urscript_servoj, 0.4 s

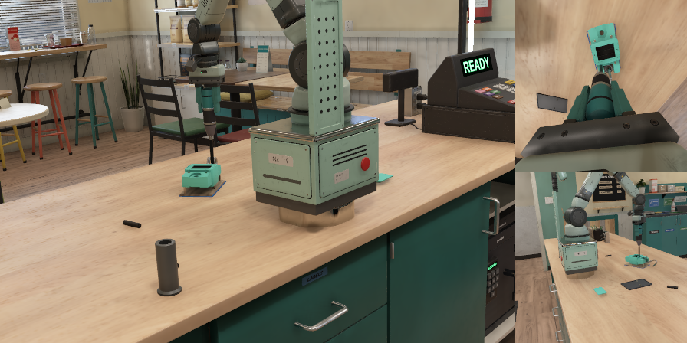R joints -8 26 -11 116 8 38 52, 423 -38 236, 0 0 -100, 87 50 0, 36. Camera -1038 1251 552, 68 -69 -26, -72 -69 -5
servoj([-0.1389, 0.4593, -0.1934, 2.0309, 0.1387, 0.6553, 0.9023])
rq_move(156)

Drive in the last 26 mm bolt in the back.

servoj([-0.1358, 0.4652, -0.1929, 2.0298, 0.1398, 0.6515, 0.8991])
rq_move(255)
